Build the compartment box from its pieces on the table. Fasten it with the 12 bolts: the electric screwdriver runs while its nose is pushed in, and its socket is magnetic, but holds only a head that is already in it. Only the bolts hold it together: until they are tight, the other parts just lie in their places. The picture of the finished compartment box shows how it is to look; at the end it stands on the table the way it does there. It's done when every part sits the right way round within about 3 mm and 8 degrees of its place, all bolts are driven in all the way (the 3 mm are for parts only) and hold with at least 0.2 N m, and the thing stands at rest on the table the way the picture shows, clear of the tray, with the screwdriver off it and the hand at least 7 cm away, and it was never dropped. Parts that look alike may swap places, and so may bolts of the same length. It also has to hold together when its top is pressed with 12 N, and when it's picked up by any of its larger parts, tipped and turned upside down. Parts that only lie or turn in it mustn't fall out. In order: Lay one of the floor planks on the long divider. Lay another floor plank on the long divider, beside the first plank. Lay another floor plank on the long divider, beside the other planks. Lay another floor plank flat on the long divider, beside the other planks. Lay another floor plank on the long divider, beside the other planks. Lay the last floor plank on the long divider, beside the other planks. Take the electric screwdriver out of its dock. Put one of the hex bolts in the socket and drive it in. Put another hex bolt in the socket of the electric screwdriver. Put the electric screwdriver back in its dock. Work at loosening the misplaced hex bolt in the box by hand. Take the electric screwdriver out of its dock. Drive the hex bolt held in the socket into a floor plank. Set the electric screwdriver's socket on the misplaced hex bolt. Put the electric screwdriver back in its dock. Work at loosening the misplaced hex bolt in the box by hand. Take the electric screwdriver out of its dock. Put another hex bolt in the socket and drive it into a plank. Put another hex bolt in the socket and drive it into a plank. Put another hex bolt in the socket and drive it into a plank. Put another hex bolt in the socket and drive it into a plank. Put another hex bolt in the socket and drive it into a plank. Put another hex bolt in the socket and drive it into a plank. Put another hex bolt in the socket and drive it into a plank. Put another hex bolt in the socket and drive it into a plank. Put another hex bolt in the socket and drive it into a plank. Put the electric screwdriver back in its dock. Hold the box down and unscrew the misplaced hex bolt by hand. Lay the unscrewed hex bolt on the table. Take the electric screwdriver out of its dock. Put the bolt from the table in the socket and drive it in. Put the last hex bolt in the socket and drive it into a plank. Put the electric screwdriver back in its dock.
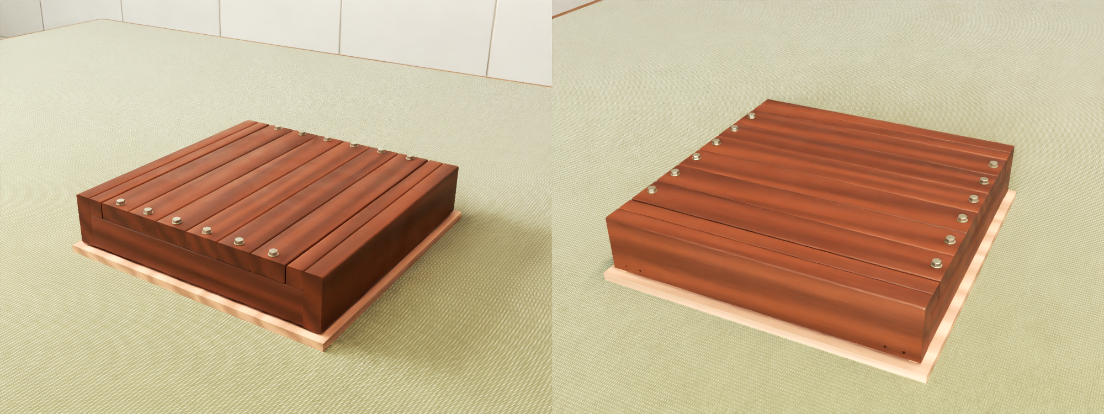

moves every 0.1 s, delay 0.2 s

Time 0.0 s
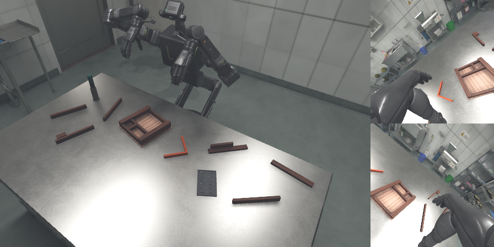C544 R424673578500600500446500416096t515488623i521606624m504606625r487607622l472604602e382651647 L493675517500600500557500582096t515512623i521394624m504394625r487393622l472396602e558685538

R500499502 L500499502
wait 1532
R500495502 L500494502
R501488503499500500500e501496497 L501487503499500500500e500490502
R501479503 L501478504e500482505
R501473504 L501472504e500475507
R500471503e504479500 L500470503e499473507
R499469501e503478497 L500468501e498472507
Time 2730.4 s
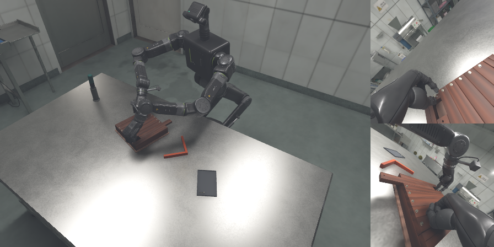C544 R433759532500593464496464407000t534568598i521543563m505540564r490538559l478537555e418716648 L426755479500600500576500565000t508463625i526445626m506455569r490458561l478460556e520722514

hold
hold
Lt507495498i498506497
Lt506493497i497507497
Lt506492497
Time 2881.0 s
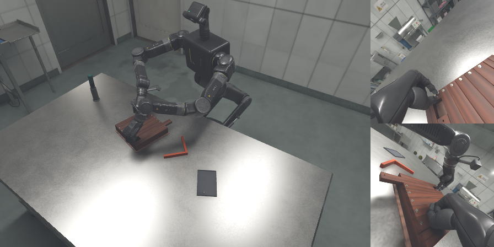C544 R433760532500593464496464407000t534568598i521543563m505540564r490538559l478537555e418716648 L426754479500600500576500565000t511462625i520448626m507455570r490459562l478459556e520722514

hold
hold
Lt501502500i500497500
Lt500505500i499495500
Lt499504499i500495499
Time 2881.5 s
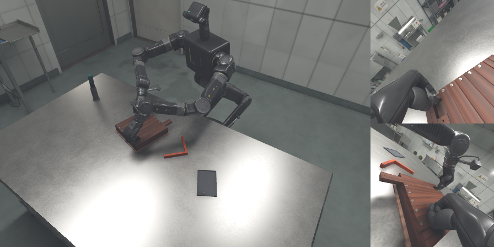C544 R433760532500593464496464407000t534568598i521543563m505540564r490538559l478537555e418716648 L426754479500600500576500565000t515463625i516446626m507455570r490459562l478459556e520722514

Lt496501499i504498500
Lt492498499i508501500
Lt491495500i509504500
Lt494495500i505505500
Lt500494500i500506499
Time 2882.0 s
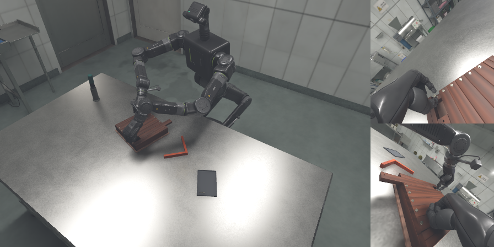C544 R433760532500593464496464407000t534568598i521543563m505540564r490538559l478537555e418716648 L426753479500600500576500565003t511466624i520442625m507455570r490459562l478459556e520722514

Lt505491499i496509498
Lt507490498i495510497
Lt508494499i497505499
hold
Lt508494499i498505498
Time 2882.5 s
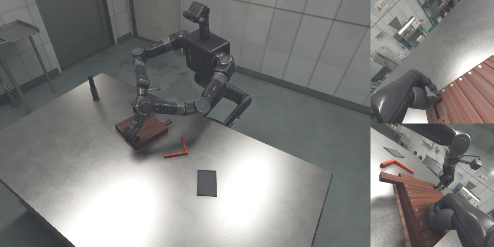C544 R433760532500593464496464407000t534568598i521543563m505540564r490538559l478537555e418716648 L426754479500600500576500565000t508460624i523450625m507455570r490459562l478459556e520722514

Lt508493498i498506497
hold
Lt507492497i498508497
hold
Lt506490496
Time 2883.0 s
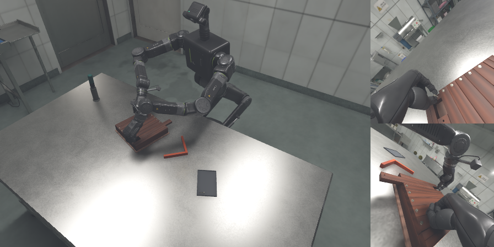C544 R433760532500593464496464407000t534568598i521543563m505540564r490538559l478537555e418716648 L426754479500600500576500565000t511462625i520447626m507455570r490459562l478459556e520722514

hold
Lt502501500i499499500
Lt501504500i498495500
Lt501504500
Lt498502499i502497499
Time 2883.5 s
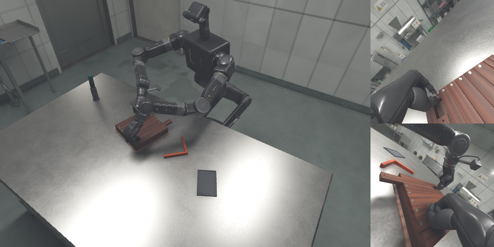C544 R433760532500593464496464407000t534568598i521543563m505540564r490538559l478537555e418716648 L426754479500600500576500565000t514464624i517446626m507455570r490459562l478459556e520722514

Lt493500500i506500500
Lt491497500i509503500
Lt492495500i507504500
Lt498494500i502506499
Lt503492499i497508498
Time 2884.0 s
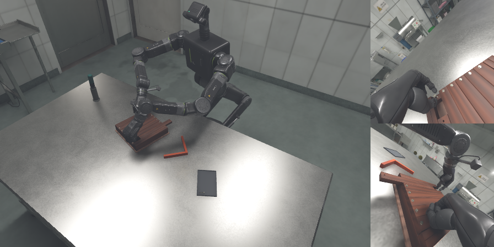C544 R433760532500593464496464407000t534568598i521543563m505540564r490538559l478537555e418716648 L426754479500600500576500565002t509466624i522443626m507455570r490459562l478459556e520722514

Lt507490498i495510497
Lt508494499i496506498
Lt508495499
hold
Li499505498
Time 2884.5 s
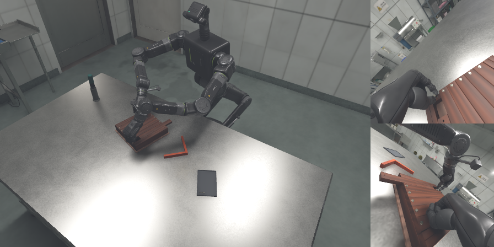C544 R433760532500593464496464407000t534568598i521543563m505540564r490538559l478537555e418716648 L426754479500600500576500565000t509460624i522449625m507455570r490459562l478459556e520722514

Rt498488509 Lt507492497i498506497
Lt507491497i498507497
Li498508497
Lt506490497
hold
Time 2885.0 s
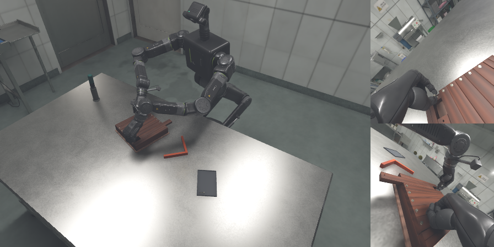C544 R433760532500593464496464407000t534568598i521543563m505540564r490538559l478537555e418716648 L426754479500600500576500565000t512463625i519447625m507455570r490459562l478459556e520722514

Lt502500499i500499500
Lt501503499i500497500
Lt500504500i499495500
Lt498503500i501496500
Lt494501500i504499500
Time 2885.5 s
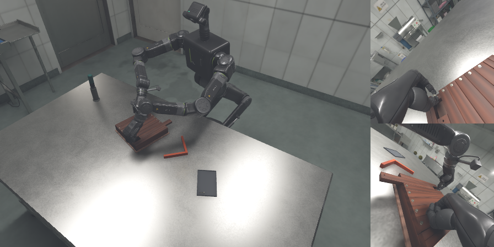C544 R433759532500593464496464407000t534568598i521543563m505540564r490538559l478537555e418716648 L426754479500600500576500565000t515464625i516445626m507455570r490459562l478459556e520722514

Lt491498500i508502500
Lt491495500i508505500
Lt496494499i505505499
Rt498489509 Lt501493499i499507499
Lt506491498i496509497
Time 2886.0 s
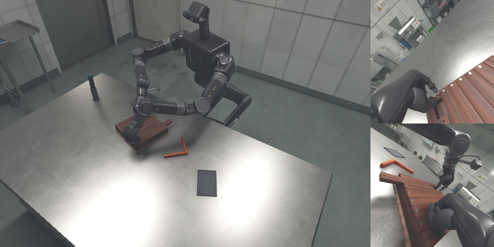C544 R433760532500593464496464407000t534568598i521543563m505540564r490538559l478537555e418716648 L426754479500600500576500565001t507465625i524444626m507455570r490459562l478459556e520722514

Lt507491498i495510497
Lt508495499i497505498
Lt508495499
Lt508494499i498505498
Lt507493498
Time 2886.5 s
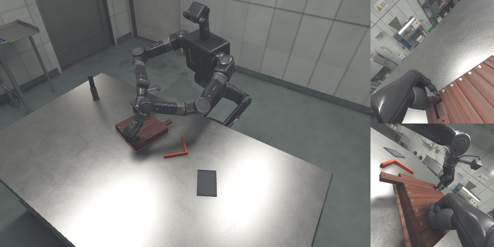C544 R433760532500593464496464407000t534568598i521543563m505540564r490538559l478537555e418716648 L426754479500600500576500565000t509460624i522449625m507455570r490459562l478459556e520722514

Lt507492497i498507497
Li498508497
Lt507491497
hold
hold
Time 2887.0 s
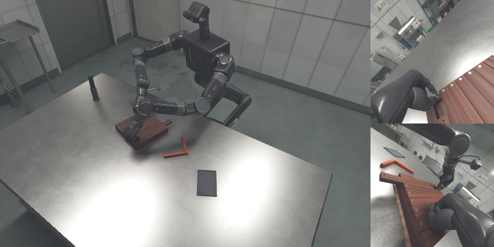C544 R433760532500593464496464407000t534568598i521543563m505540564r490538559l478537555e418716648 L426754479500600500576500565000t512463624i519447626m507455570r490459562l478459556e520722514

Lt501501500i499498500
Lt500504500i498495500
Li499495499
Lt497502499i503497499
Lt493499500i507500500
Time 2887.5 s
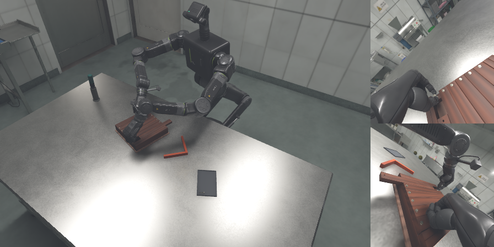C544 R433760532500593464496464407000t534568598i521543563m505540564r490538559l478537555e418716648 L426754479500600500576500565001t515465625i516444626m507455570r490459562l478459556e520722514

Lt491496500i509503501
Lt493494500i506505500
Lt499494499i501506499
Lt504492499i497509498
Lt507491498i495510497
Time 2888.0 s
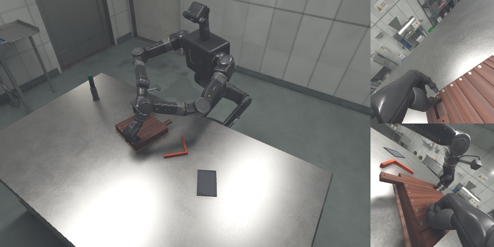C544 R433760532500593464496464407000t534568598i521543563m505540564r490538559l478537555e418716648 L426754479500600500576500565000t507464625i525445626m507455570r490459562l478459556e520722514

Lt508494499i496506498
hold
Li498505498
Lt508493498
Rt499489510 Li498506497
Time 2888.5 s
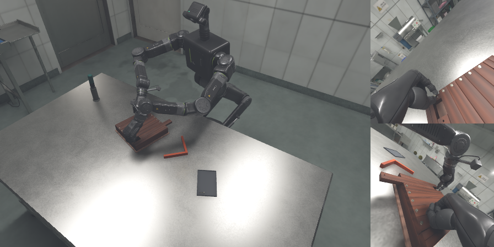C544 R433760532500593464496464407000t534568598i521543563m505540564r490538559l478537555e418716648 L426754479500600500576500565000t509461625i521449625m507455570r490459562l478459556e520722514

Lt507492497i498507497
Lt507491497
Lt506490496
Rt498489509
Lt501501500i499499500
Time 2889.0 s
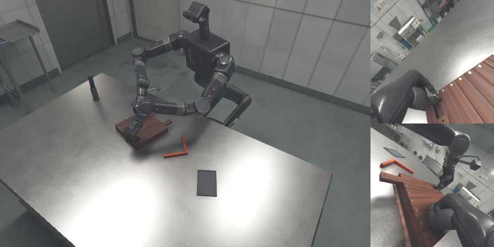C544 R433760532500593464496464407000t534568599i521543563m505540564r490538559l478537555e418716648 L426754479500600500576500565000t514463625i517447625m507455570r490459562l478459556e520722514

Lt500504500i499496500
Lt500504500i499495500
Lt498502500i502497500
Lt494500500i505499500
Rt498488509 Lt491497500i508503500
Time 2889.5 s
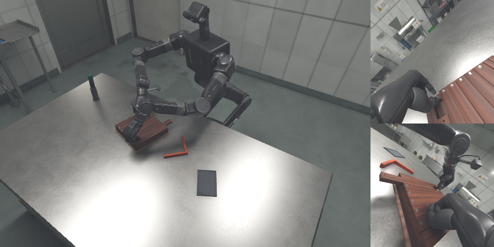C544 R433760532500593464496464407000t534568599i521543563m505540564r490538559l478537555e418716648 L426753479500600500576500565001t515466625i516444625m507455570r490459562l478459556e520722514

Lt491495500i507505500
Lt496494499i503505499
Lt502492499i498507499
Lt507490498i496509497
Lt508491498i496509497
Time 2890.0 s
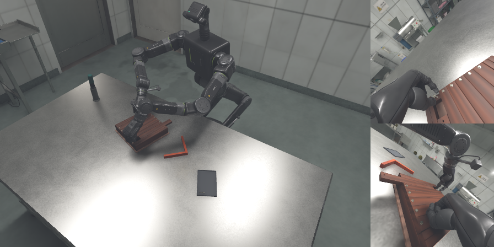C544 R433760532500593464496464407000t534568598i521543563m505540564r490538559l478537555e418716648 L426754479500600500576500565000t507464625i525446626m507455570r490459562l478459556e520722514

Lt508495499i497505498
L500499500
Lt508494498
Li498506497
Lt507492497i498507497
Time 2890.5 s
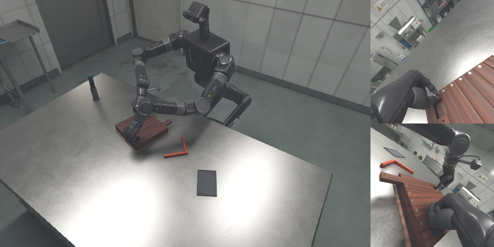C544 R433760532500593464496464407000t534568598i521543563m505540564r490538559l478537555e418716648 L426754479500600500576500565000t510462625i521448625m507455570r490459562l478459556e520722514

hold
Lt506490497i499508497
hold
hold
Lt501502499i500497500
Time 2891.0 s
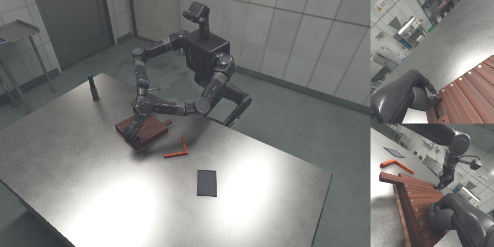C544 R433760532500593464496464407000t534568598i521543563m505540564r490538559l478537555e418716648 L426754479500600500576500565000t514463625i518447626m507455570r490459562l478459556e520722514

Lt500504499i499495500
Lt499504500i500496500
Lt496502500i504498500
Lt492498500i508501500
Lt491495500i509504500
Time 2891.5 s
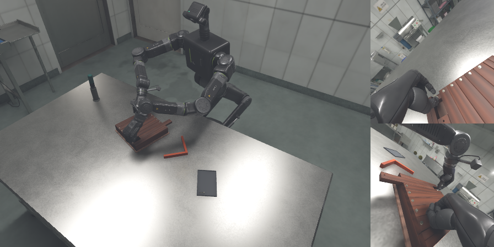C544 R433759532500593464496464407000t534568598i521543563m505540564r490538559l478537555e418716648 L426753479500600500576500565003t515467624i516442625m507455570r490459562l478459556e520722513

Lt494494500i505505500
Lt500493500i500506499
Lt505491499i496509498
Lt507490498i495510497
Lt508495499i497505499
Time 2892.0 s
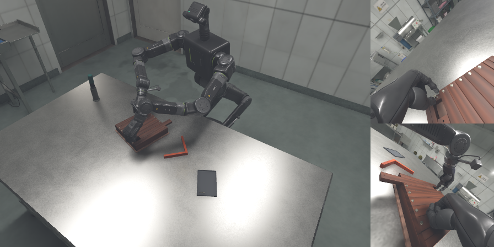C544 R433760532500593464496464407000t534568598i521543563m505540564r490538559l478537555e418716648 L426753479500600500576500565000t507463625i526446626m507455570r490459562l478459556e520722514

Li498504498
Lt508494498
Li498506497
Rt498487509 Lt507492497i497507497
Lt507492497
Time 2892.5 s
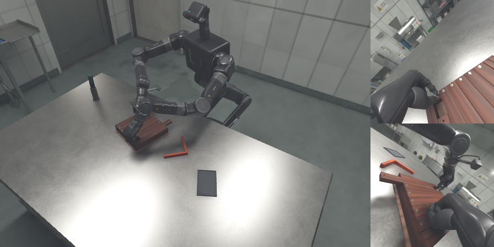C544 R433760532500593464496464407000t534568598i521543563m505540564r490538559l478537555e418716648 L426753479500600500576500565000t510462625i521448626m507455570r490459562l478459556e520722514

Lt507491497
Li500508497
Rt498488510
Lt502500500i499498500
Lt501504500i499495500
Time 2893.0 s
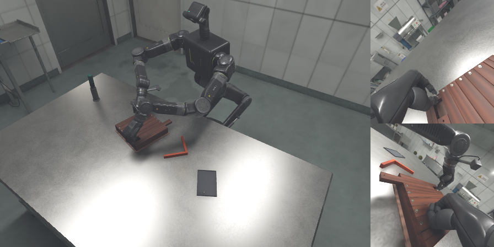C544 R433759532500593464496464407000t534567598i521542563m505540564r490538559l478537555e418716648 L426754479500600500576500565000t514463625i517447626m507455570r490459562l478459556e520722514

Lt500504499i499495499
Lt497502499i502497500
Lt493500499i506500500
Rt498489510 Lt491497500i508503500
Lt492495500i507505500
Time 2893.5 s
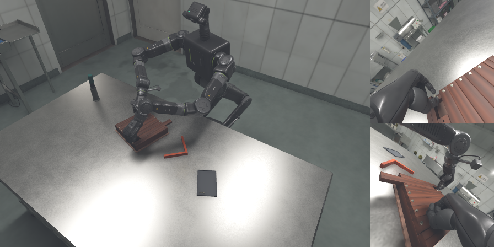C544 R433759532500593464496464407000t534567598i521542563m505540564r490538559l478537555e418716648 L426753479500600500576500565003t515467624i516442625m507455570r490459562l478459556e520722513

Lt498494500i503506499
Rt498489509 Lt503492499i498508498
Lt507490498i495510497
Lt508494499i495507498
Lt508495499
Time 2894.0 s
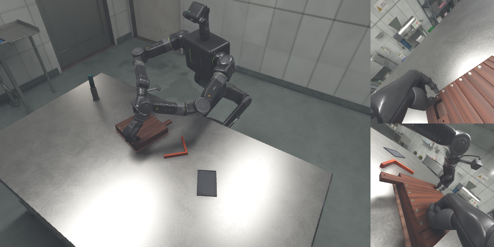C544 R433760532500593464496464407000t534568598i521543563m505540564r490538559l478537555e418716648 L426753479500600500576500565000t507462624i526447625m507455570r490459562l478459556e520722514

Li498505498
Lt507493498
Lt507492498i498506498
Lt507492497i498507497
Lt507491497
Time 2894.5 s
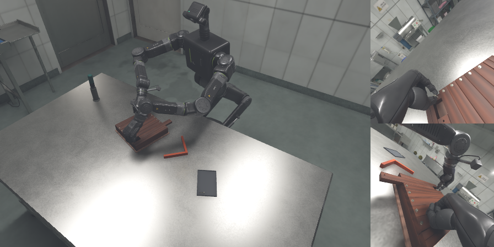C544 R433760532500593464496464407000t534568598i521543563m505540564r490538559l478537555e418716648 L426753479500600500576500565000t511462625i521448625m507455570r490459562l478459556e520722514

Li499508497
Lt506490497
Lt502500500i499499500
Lt501503500i499497500
Lt501504499i499495499
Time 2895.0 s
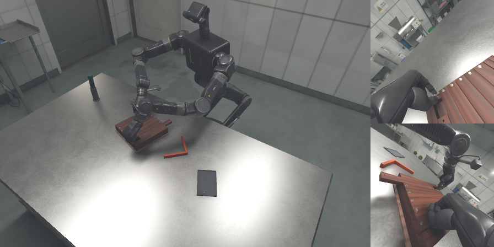C544 R433760532500593464496464407000t534568598i521543563m505540564r490538559l478537555e418716648 L426754479500600500576500565000t514463625i517446626m507455570r490459562l478459556e520722514

Lt499503499i501497499
Lt495501500i505499500
Lt491498500i508502500
Lt491495500i508504500
Lt495494500i504505500
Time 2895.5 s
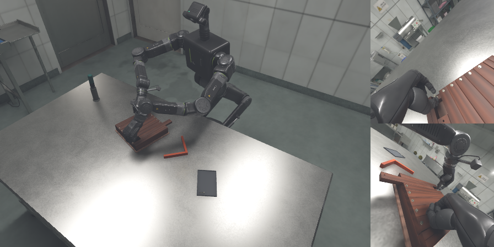C544 R433760532500593464496464407000t534568598i521543563m505540564r490538559l478537555e418716648 L426753479500600500576500565004t515467624i517442625m507455570r490459562l478459556e520722514

Lt501493499i499507499
Lt506491499i496509498
Lt508491498i496510497
Lt508495499i497505498
hold
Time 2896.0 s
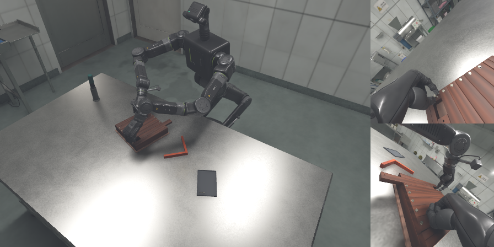C544 R433760532500593464496464407000t534568598i521543563m505540564r490538559l478537555e418716648 L426753479500600500576500565000t508460624i523450625m507455570r490459562l478459556e520722514

Lt508494499
Lt508493498i498506498
Rt499489508 Li497506497
Lt507491497i497507497
hold
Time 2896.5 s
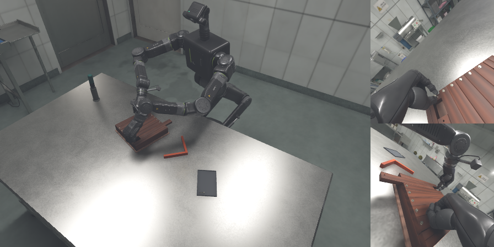C544 R433760532500593464496464407000t534568598i521543563m505540564r490538559l478537555e418716648 L426753479500600500576500565000t510462625i521448625m507455570r490459562l478459556e520722514

Lt506490496
Rt498489509
Lt501501499i499498500
Lt500504500i499495500
Lt499504500i500495500
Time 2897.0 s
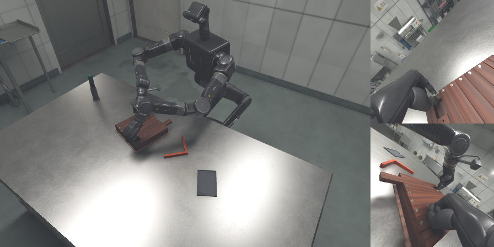C544 R433760532500593464496464407000t534568598i521543563m505540564r490538559l478537555e418716648 L426754479500600500576500565000t515463624i517446625m507455570r490459562l478459556e520722514

Lt496502500i503497500
Lt493499500i507501500
Lt491496500i508504500
Lt494494500i506506500
Lt499494499i501506499
